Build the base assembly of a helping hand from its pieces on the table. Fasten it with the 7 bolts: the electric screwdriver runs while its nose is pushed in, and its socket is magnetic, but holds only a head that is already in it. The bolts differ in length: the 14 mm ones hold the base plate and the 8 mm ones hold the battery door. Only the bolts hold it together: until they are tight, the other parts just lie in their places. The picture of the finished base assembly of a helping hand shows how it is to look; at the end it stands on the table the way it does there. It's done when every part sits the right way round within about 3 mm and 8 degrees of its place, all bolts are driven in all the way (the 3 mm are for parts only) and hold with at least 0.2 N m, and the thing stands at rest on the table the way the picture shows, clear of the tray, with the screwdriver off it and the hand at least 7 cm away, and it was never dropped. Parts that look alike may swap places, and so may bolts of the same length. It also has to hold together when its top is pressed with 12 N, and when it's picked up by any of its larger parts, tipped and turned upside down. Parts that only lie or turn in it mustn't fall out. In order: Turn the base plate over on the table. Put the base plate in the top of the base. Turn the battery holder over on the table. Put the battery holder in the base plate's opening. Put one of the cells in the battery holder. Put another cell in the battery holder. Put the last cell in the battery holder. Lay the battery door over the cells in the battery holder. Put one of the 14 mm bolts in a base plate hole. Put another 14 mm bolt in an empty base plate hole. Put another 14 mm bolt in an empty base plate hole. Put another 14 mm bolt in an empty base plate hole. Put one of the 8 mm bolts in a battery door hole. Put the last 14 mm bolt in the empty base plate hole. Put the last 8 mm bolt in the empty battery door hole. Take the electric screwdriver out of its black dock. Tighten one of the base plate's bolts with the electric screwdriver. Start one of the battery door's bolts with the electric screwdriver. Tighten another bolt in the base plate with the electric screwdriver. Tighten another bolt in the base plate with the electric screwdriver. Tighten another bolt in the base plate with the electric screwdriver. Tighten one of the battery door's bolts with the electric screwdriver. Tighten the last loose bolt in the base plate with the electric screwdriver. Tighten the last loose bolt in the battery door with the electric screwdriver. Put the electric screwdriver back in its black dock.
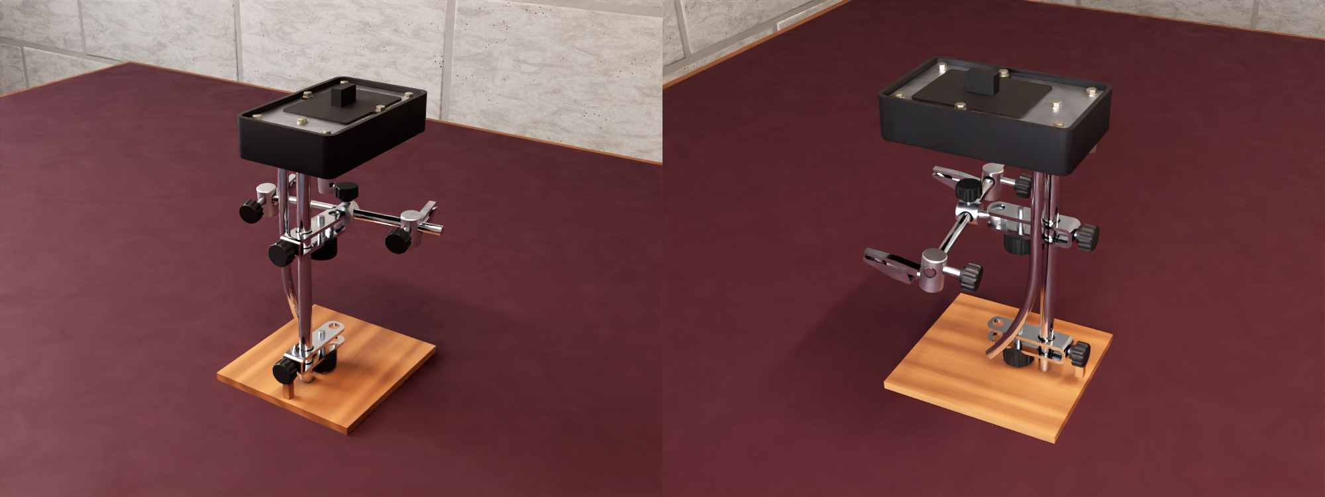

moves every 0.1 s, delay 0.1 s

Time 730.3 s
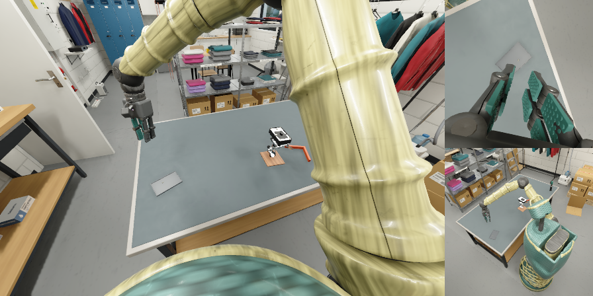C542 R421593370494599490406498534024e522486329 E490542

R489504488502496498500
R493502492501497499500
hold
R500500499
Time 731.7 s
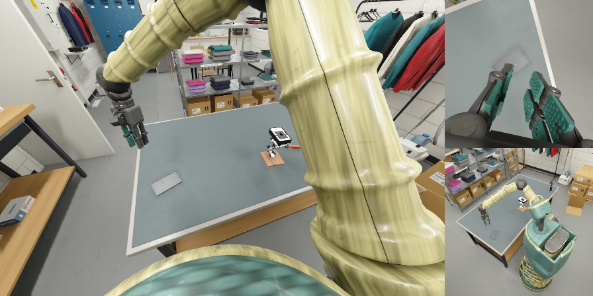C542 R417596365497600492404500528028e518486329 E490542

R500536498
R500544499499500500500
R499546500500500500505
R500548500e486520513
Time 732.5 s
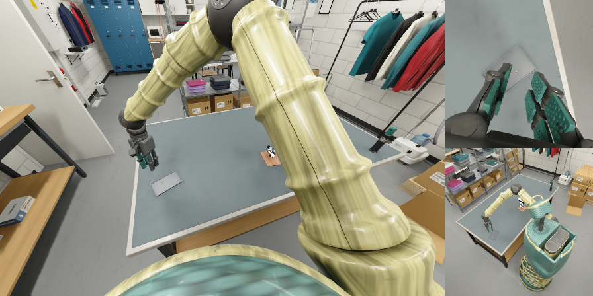C542 R417632365498600491404500528033e508501338 E490542

R502546499500500500504
R501545499
R497544499500500501497e485527509
R496537500
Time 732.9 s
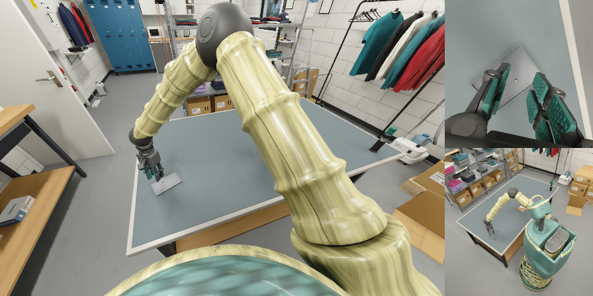C542 R417655365498600491404501528037e499516344 E490542

R498525500501500500500e491516505
R500513499
hold
hold
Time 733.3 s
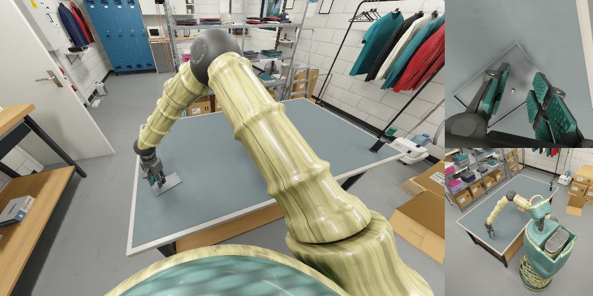C542 R416665365498600491404500528036e497521345 E490542

hold
hold
hold
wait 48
R500502500500501500479
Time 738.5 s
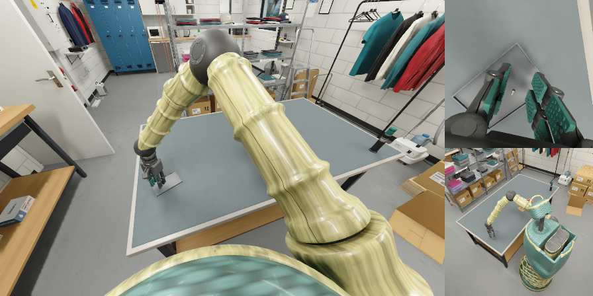C542 R416665365498600492404500528034e497521345 E490542

R501506500500502500500
R501508500500502500500
R501508500
R501507500500501500500
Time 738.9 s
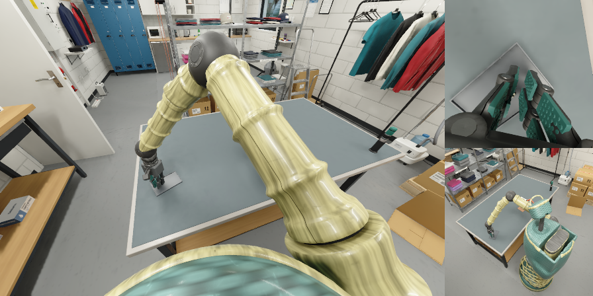C542 R416668365497600491405500531013e496522345 E490542

R500506500
R500505500
hold
hold
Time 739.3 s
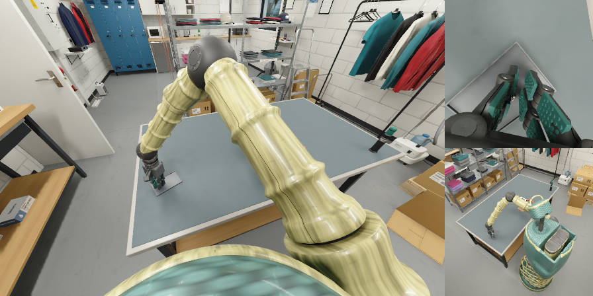C542 R416670365497600492405500531013e495523346 E490542

hold
hold
Re483491485
hold
hold
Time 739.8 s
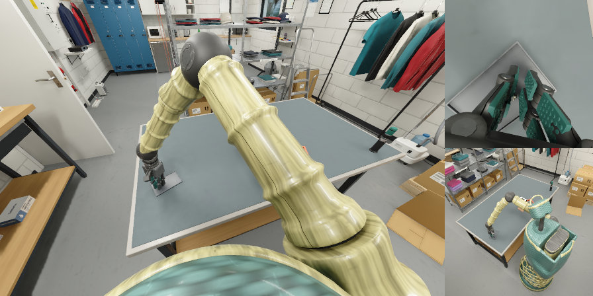C542 R416670365497600492405500531013e492522343 E490542

hold
hold
hold
hold
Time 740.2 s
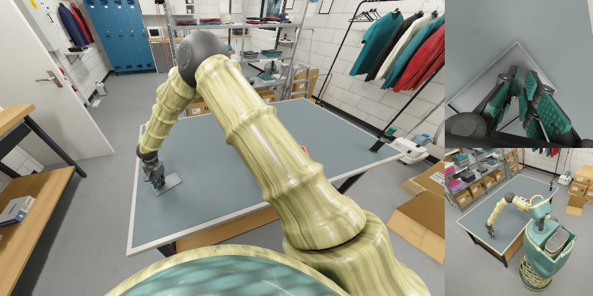C542 R416670365497600492405500531013e491521342 E490542

hold
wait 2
R500500500500500500494
R500500500500500500494
R500500500500500500494
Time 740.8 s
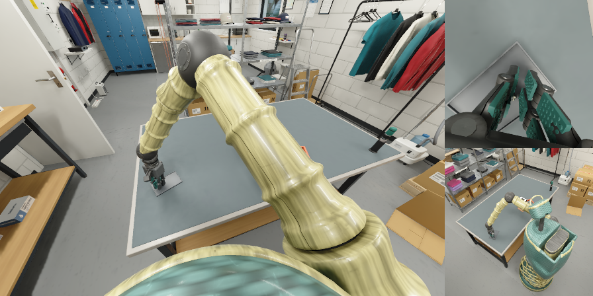C542 R416670365497600492405500531013e491521342 E490542

hold
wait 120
E498500
E483494
E456482
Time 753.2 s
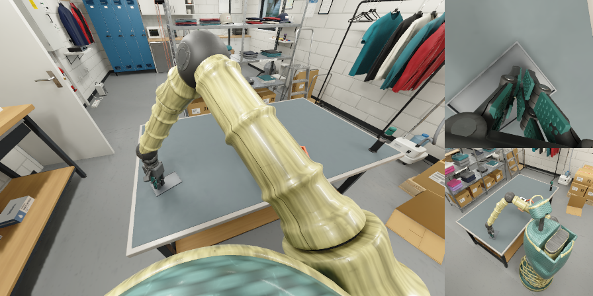C542 R414670364498600492404500530007e489521342 E489542

E427470
E412464
E419467
E445477
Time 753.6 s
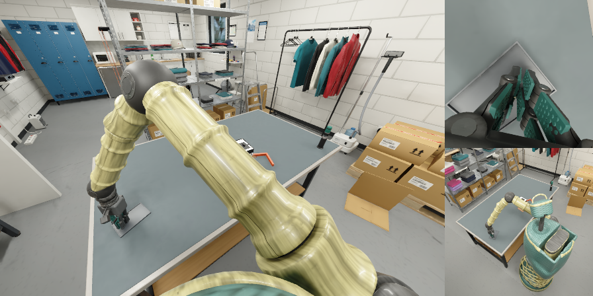C535 R379673333500600491400500501007e457524333 E473535

hold
hold
hold
hold
